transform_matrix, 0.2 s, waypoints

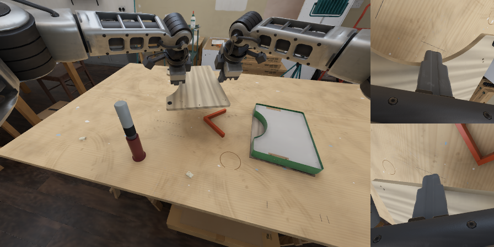R 660 -96 196, 52 9 -85, -84 -14 -52, 0. L 629 75 193, 52 10 -85, 83 17 53, 0. Base. Head 4 42. Camera 124 6 438, 74 5 -67, 7 -100 0
right matrix: 0.168 -0.841 0.515 0.660 -0.986 -0.144 0.086 -0.096 0.002 -0.522 -0.853 0.196; gripper: 0.000
left matrix: -0.193 0.833 0.518 0.629 0.981 0.166 0.098 0.075 -0.005 0.527 -0.850 0.193; gripper: 0.000
base: 0.000 0.000 0.000
head: 0.069 0.732

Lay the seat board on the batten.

right matrix: 0.204 -0.837 0.508 0.655 -0.979 -0.157 0.134 -0.082 -0.032 -0.525 -0.851 0.198
left matrix: -0.158 0.833 0.530 0.628 0.987 0.155 0.050 0.057 -0.040 0.531 -0.847 0.197
base: 0.000 0.000 -0.030
head: 0.067 0.733
